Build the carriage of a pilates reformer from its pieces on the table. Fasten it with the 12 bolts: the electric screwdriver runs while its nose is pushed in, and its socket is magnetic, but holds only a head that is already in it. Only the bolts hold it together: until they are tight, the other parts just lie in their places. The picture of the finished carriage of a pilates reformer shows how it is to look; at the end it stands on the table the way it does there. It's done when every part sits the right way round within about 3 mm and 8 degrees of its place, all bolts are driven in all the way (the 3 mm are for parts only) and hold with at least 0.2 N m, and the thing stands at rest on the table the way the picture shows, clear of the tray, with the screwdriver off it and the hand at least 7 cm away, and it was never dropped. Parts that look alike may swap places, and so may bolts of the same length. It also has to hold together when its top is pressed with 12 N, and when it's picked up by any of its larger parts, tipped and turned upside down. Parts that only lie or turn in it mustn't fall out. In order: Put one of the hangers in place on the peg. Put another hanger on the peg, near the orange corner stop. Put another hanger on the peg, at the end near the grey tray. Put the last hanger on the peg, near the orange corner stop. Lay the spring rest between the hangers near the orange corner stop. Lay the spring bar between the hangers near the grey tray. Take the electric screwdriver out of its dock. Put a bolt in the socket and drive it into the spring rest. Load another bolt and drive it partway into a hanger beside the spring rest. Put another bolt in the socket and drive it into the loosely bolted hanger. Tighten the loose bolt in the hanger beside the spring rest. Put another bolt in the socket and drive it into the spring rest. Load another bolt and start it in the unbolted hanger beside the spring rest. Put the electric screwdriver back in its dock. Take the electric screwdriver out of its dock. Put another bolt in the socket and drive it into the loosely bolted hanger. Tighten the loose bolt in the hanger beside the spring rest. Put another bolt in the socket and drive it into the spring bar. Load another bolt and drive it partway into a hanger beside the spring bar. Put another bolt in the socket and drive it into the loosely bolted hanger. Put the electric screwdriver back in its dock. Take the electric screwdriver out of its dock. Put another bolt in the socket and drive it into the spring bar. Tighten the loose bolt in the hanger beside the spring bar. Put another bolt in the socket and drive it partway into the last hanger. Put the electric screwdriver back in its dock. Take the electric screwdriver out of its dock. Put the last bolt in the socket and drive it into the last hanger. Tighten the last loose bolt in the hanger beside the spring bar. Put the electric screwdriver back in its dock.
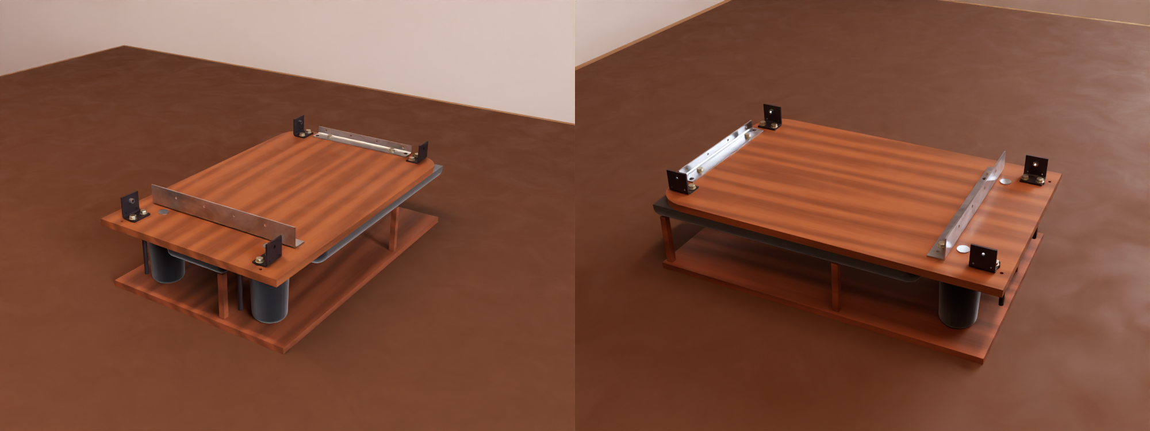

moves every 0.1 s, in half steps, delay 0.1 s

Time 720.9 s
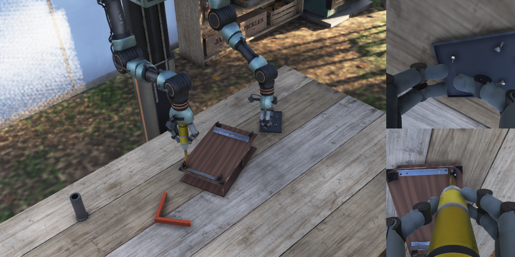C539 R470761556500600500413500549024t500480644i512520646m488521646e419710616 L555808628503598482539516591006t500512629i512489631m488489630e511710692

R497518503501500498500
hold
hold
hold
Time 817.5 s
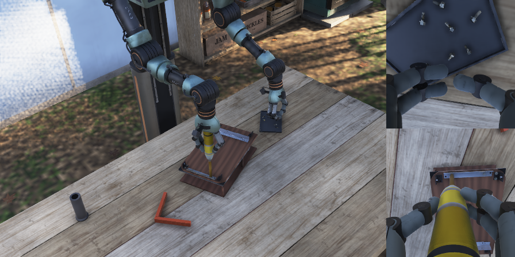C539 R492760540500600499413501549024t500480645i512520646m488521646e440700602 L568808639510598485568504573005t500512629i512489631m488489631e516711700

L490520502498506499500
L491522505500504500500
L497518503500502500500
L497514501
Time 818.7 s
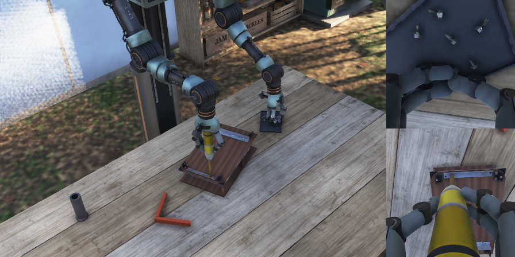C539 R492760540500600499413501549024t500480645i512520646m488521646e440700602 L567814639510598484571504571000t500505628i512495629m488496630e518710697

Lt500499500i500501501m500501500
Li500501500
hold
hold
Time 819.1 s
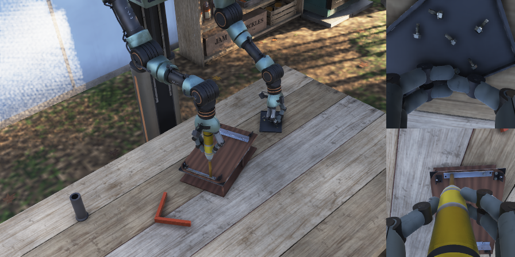C539 R492760540501600499413501549024t500480645i512520646m488521646e440700602 L567814639510598484571504571000t500505628i512495629m488496630e518710697

hold
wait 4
L498496504
L498490504
L500480500
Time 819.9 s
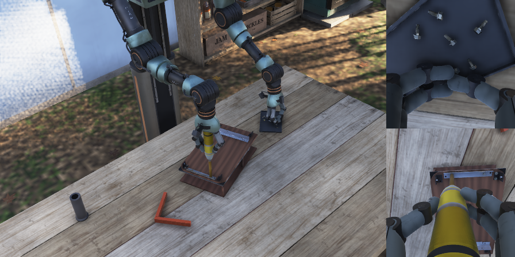C539 R492760540500600499413501549024t500480645i512520646m488521646e440700602 L567813640510598484571504571000t500505628i512495629m488496630e517710697

L503474497t500498499
L504474495
L503476497
L503482499m500502499
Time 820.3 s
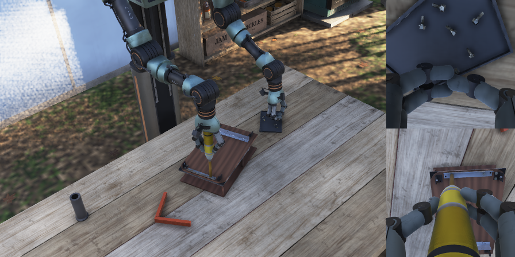C539 R492760540500600499413501549024t500480645i512520646m488521646e440700602 L568808639510598484571504571000t500505628i512495630m488496630e516711699

hold
hold
hold
hold
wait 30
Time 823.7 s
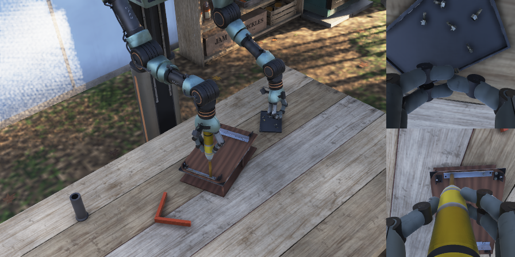C539 R492760540500600499413501549024t500480645i512520646m488521646e440700602 L568807638510598484571504571000t500505628i512495630m488496630e516711700

hold
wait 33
R498494504 L496496500499494502500
R498486504 L491492496497482507500
R498478504 L482486492495466513500
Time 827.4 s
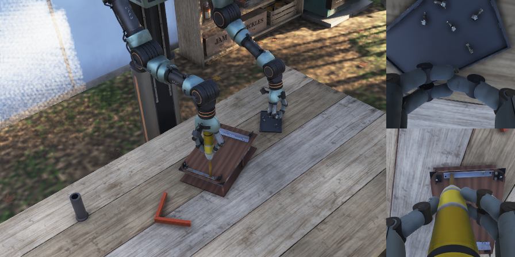C539 R492760540500600499413501549024t500480645i512519646m488521646e440700602 L567807638509598484568505573000t500505628i512495630m488496630e516711700

R499474502 L476484490492452518500
R499468502 L472484489493444523500
R500454500 L469486485494440526500
R502450510506494496500 L468486483496438526500
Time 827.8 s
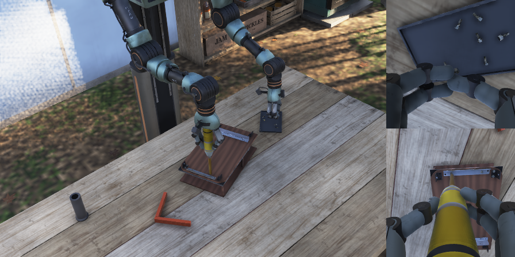C539 R492755541500600500413500549024t500480645i512519646m488522646e440699602 L562804635501598481535517592000t500505628i512495630m488496630e515711700

R507458529513482488500 L468484483497438527500
R511478552519472480500 L468482483497440527500
R515502573526462469500 L467480484499440530500
R516518587529458462500 L467480486500442530500
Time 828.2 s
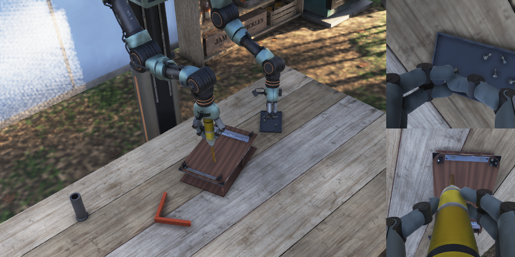C539 R495748549511599512407506536024t500480645i512519646m488522646e436702603 L555801631490597477485521597000t500505628i512495630m488496630e514711700

R516522591529460456500 L469478485503440529500
R514518588526464452500 L469480485505442530500
R513516590524468447500 L470480483506442533500
R512514587523472445500 L471478481506442533500
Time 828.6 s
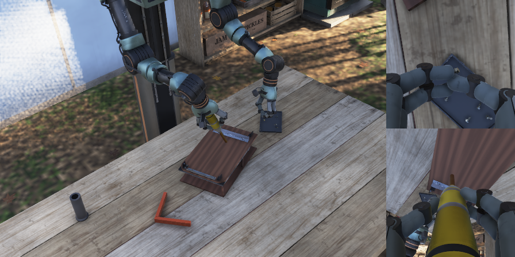C539 R499753568536586537407534511024t500480645i512519646m488522646e427707610 L548797628479594473441510580000t500505628i512495630m488496630e513712699

R510514586522478442500 L469476481508442534500
R510522582518486440500 L468476483512444535500
R514536577515492443500 L468474483513444536500
R515540558511498457500 L469476485513446536500
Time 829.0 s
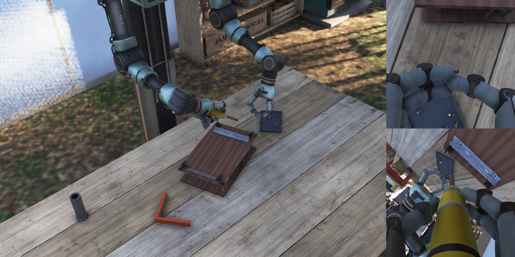C539 R502757587560558555428569506023t500480645i512519646m488522646e418711617 L541792623468589468413486548000t500505628i512495630m488496630e512711698

R513540536505500476500 L469478485515448537500
R508526516501500492500 L477482488514458529500
R503510508 L482488491511470522500
L489494495505482515500
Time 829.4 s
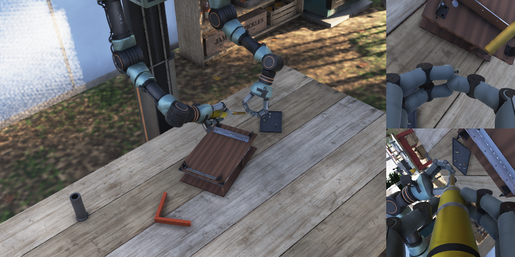C539 R505764593568546557440580508023t500480645i512520646m488522646e419711619 L536788620460585465408463515000t500505628i512495630m488496630e512711698

hold
hold
hold
hold
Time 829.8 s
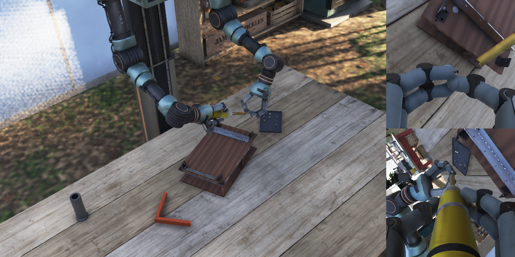C539 R505764594568546557440580508023t500480645i512520646m488522646e419711619 L535787619457583464410456507000t500505628i512495630m488496630e512711698

hold
hold
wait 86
R502498501
R507504503
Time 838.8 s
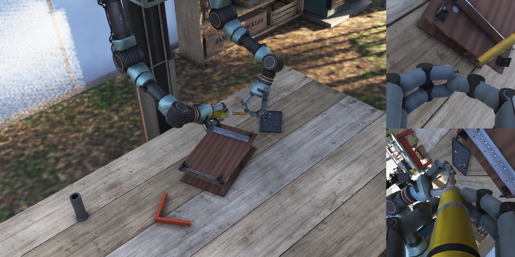C539 R505764593568546557440579508023t500480645i512520646m488522646e419711619 L535787619457583464410457507000t500505628i512495630m488496630e512711698

R513508505
R514508508
R512506507
R508504508
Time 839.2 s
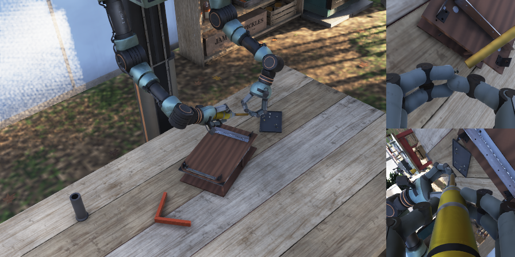C539 R509767595568546557440580508023t500480645i512520646m488522646e422710619 L535788619457583464410457507000t500505628i512495630m488496630e512711698

R504502506 L497496501
hold
hold
hold
L499498502
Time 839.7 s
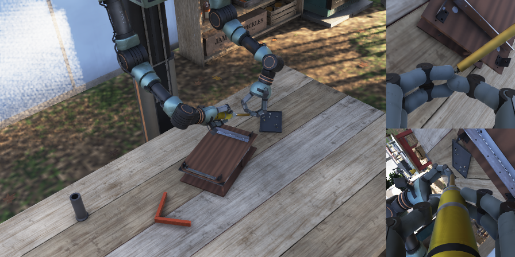C539 R509767595568546557440579508023t500480645i512520646m488522646e423710619 L535787619457583464410457507000t500505628i512495630m488496630e512711698

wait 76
R499496502
hold
R501496503
R500498504495498496500
R502498505487492488500
R502498505479486483500
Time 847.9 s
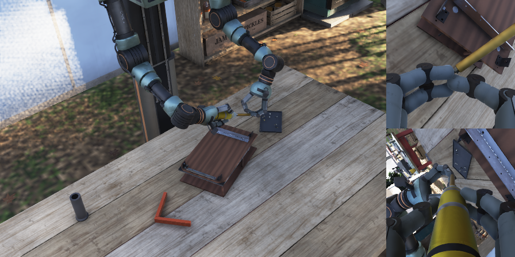C539 R510767596568546557443582503023t500480645i512520646m488522646e423710619 L535787619457583464410457507000t500505628i512495630m488496630e512711698

R500498504475484481500
R498498504478484480500
R498498504478484480500
R499496502476484479500
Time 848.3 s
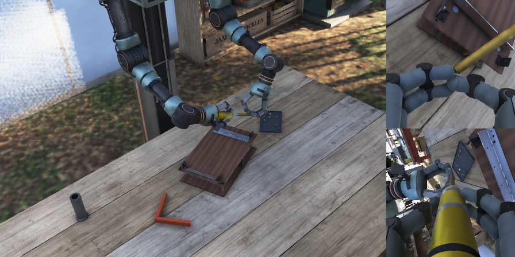C539 R510768596568546557457588481023t500480645i512520646m488522646e423710619 L535787619457583464410456507000t500505628i512495630m488496630e512711698

R499496502478484480500
R500496504478484480500
R500496504477484482500
R498496504486490488500 L497500501
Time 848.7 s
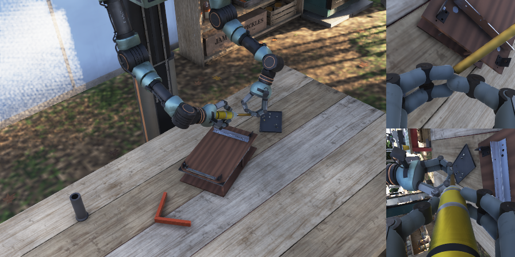C539 R510767597568546558473588461023t500480645i512520646m488522646e424710620 L535787619457583464410457507000t500505628i512495630m488496630e512711698

R499498502504504502500
R499498502519514517500 L497498501
R499498502526518521500
R499498502526518521500
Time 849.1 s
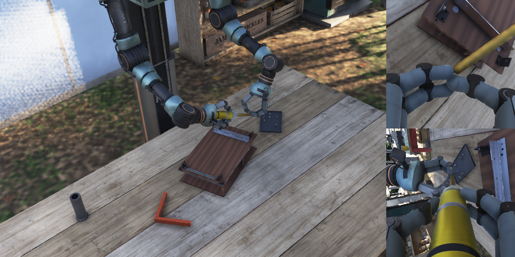C539 R510768596568546557464589472023t500480645i512520646m488522646e424710620 L535787619457583464410457507000t500505628i512495630m488496630e512711698

R499498502526518521500 L499496502
R499496502526518521500
R499498502526518521500
R499498502524518521500 L497498501
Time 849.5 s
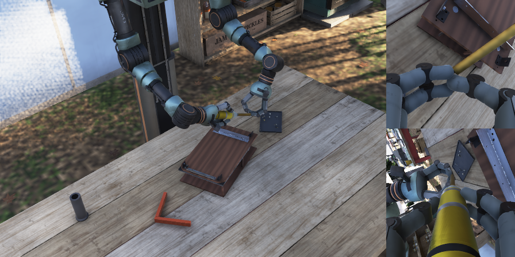C539 R510768596568546557447585496023t500480645i512520646m488522646e424710620 L535787619457583464410456507000t500505628i512495630m488496630e512711698

R499498502526518521500
R499498502525518523500
R499498502523518523500
R499498502524518521500
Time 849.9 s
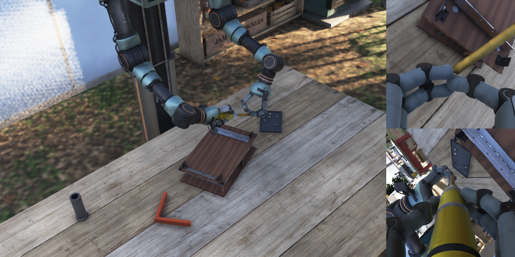C539 R511768596568547556434573519023t500480645i512520646m488522646e424710620 L535787619457583464410456507000t500505628i512495630m488496630e512711698

R499498502526518521500
R499498502526518521500 L497500501
R499498502524518521500
R499498502526518521500 L497496501
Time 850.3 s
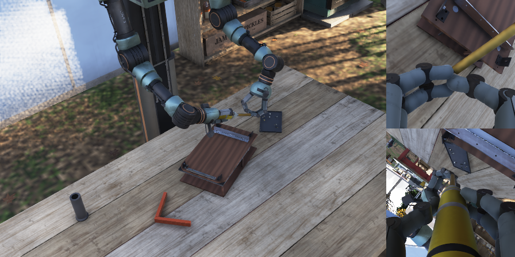C539 R511768596568547556428556542023t500480645i512520646m488522646e423710620 L535788619457583464410456507000t500505628i512495630m488496630e512711698

R499498502526518521500
R499498502521514517500
R497496501511508509500
R494494498498500499500
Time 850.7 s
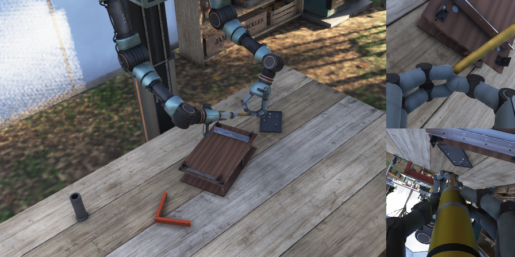C539 R510768596568547556427539556023t500480645i512520646m488522646e424710619 L535787619457583464410456507000t500505628i512495630m488496630e512711698

R491492496486490488500 L499498502
R490490494477484482500 L499500502503500499500
R487488490476484479500
R484486491476484479500
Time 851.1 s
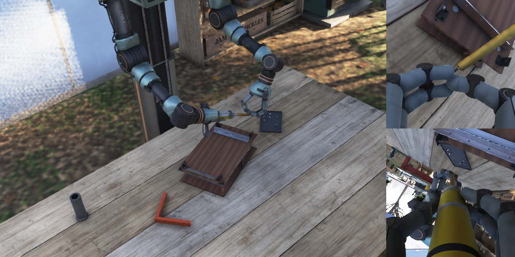C539 R509767594568547556428554543023t500480645i512520646m488522646e422711619 L535787619457583464410457506000t500505628i512496629m488496630e512711697

R484486491474482479500 Li500501500
R488488493479484483500
R495492496489492489500
R498496499497498497500
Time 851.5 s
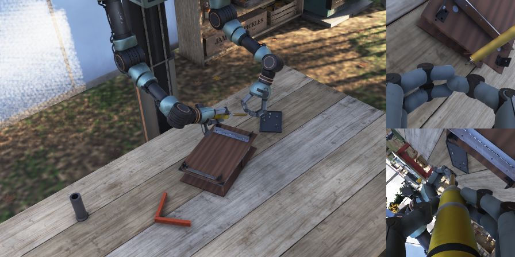C539 R506765592568546556432568526023t500480645i512520646m488522646e420711618 L534787619457583464410457506000t500505628i512496630m488496630e512711697

R499498502
hold
hold
hold
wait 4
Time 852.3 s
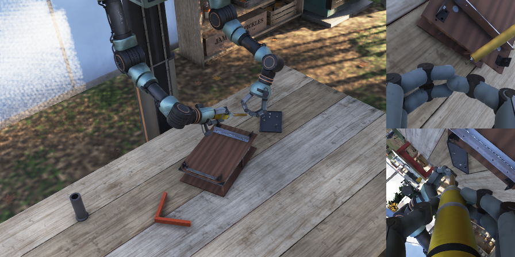C539 R506765592568546556432568527023t500480645i512520646m488522646e420711618 L535787619457583464410457506000t500505628i512496630m488496630e512711697

hold
hold
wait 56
R497492501 L501500503500498500500
R499476497499500502500 L507504509508490501500t500501500i500499500m500499500
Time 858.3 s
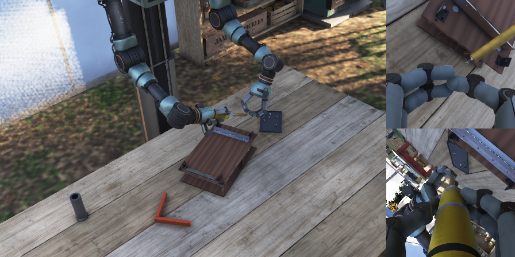C539 R506765592568546556432568527023t500480645i512520646m488522646e420711618 L535787619457583464410457506000t500505628i512496630m488496630e512711698

R499456491497500507500 L515508517516478502500t500505501i500495501m500496501
R500444468491500527500 L522516524526466504500t500507501i500493501m500494501
R501442444484500545500 L531524530535456504500
R503456424478506554500 L534526533536450502500m500496500
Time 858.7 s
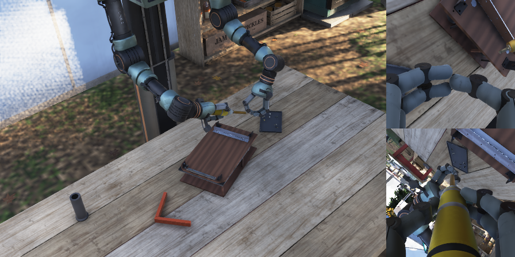C539 R506756587561558554423559524023t500480645i512520646m488522646e423710616 L539791623462587470412455482001t500510629i512491630m488492631e514711697

R501470408474512558500 L537528537537446500500
R494478398473518556500 L534530538538446498500
R489480400470522551500 L533526535534446497500
R483476404469526548500 L532524537532444496500
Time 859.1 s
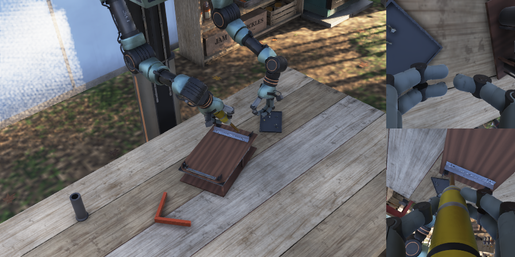C539 R506751566535587535407527525023t500480645i512520646m488522646e435703606 L547797631472594482429467438005t500512629i512489631m488489631e516711697

R479472405466530545500 L536522539533442494500
R480478407467532538500 L538518539532442491500
R486488414469530533500 L538518539529444488500
R488506439476522522500 L538518539525444487500
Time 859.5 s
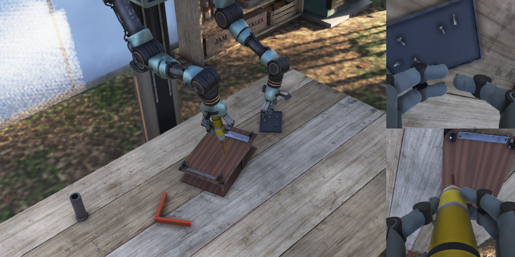C539 R501748545510599508409505542023t500480645i512519646m488522646e444696600 L556803639482598495463488408006t500512629i512489631m488489631e519710696

R491520468487512512500 L535518536522448488500
R494516489493506506500 L527518529517460490500
L518514518512472492500
L506506511507486494500
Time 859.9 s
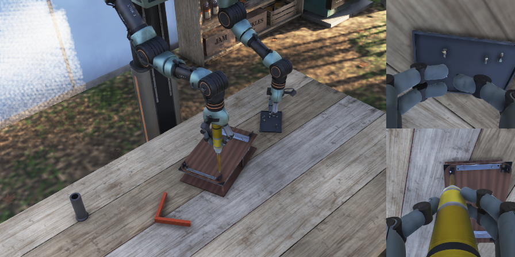C539 R500751538501600499413502550023t500480645i512519646m488522646e446695599 L563807646491599505496504400006t500512629i512489631m488489631e523708694

L500500504
L497498501
hold
hold
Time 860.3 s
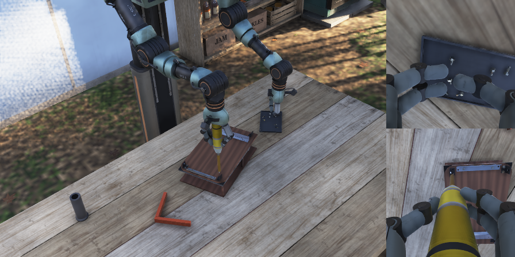C539 R500751538501600499413502550023t500480645i512519646m488522646e446695599 L564808647492599506500506400006t500512629i512489631m488489631e523708693

hold
hold
hold
hold
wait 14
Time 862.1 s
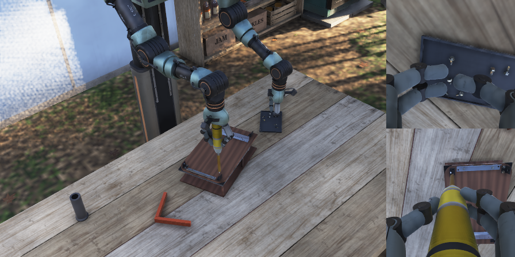C539 R500751538501600499413502550023t500480645i512519646m488522646e446695599 L564808647492599506500506400006t500512629i512489631m488489631e523708693

hold
hold
hold
hold
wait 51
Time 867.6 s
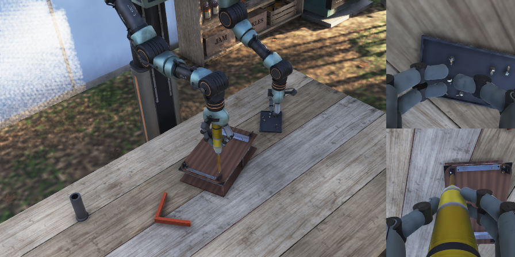C539 R500751538501600499413502550023t500480645i512519646m488522646e446695599 L564808647492599506500506400006t500512629i512489631m488489631e523708693

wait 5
R497498501
R493504497
R488510493
R488514493
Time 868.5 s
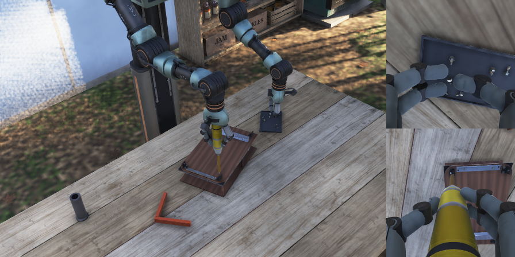C539 R499752537501600499413502550023t500480645i512519646m488522646e445695598 L564808647492599506500506400006t500512629i512489631m488489631e523708693

R491514496
R496512498
R497510501
R498504504
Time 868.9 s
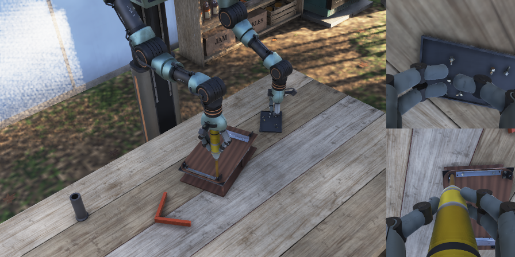C539 R498756536501600499413502550023t500480645i512519646m488522646e445695597 L564808647492599506500506400006t500512629i512489631m488489631e523708693

hold
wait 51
R499496502
hold
R499496502
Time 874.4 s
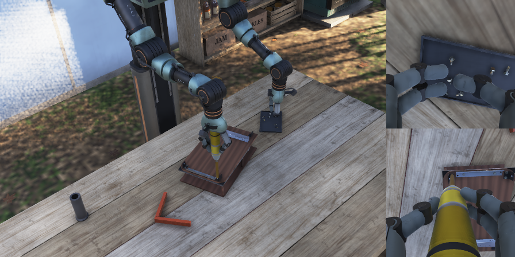C539 R498757536501600499413502550023t500480645i512519646m488522646e445695597 L564808647492599506500506400006t500512629i512489631m488489631e523708693

R498498504
hold
R497498503
R497498501
